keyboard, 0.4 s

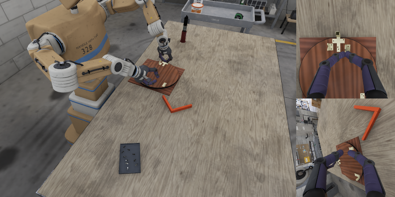R 47 658 798, 67 61 42, -48 79 -39, 10, tips 0 -14 146, 0 13 146. L 131 749 1100, 20 93 31, 90 -5 -42, 0, tips 0 6 146, 0 -7 146. Base. Camera 824, 1 71 70, 100 -1 0

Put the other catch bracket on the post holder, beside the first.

L> d1 f19 w11 i6 l1
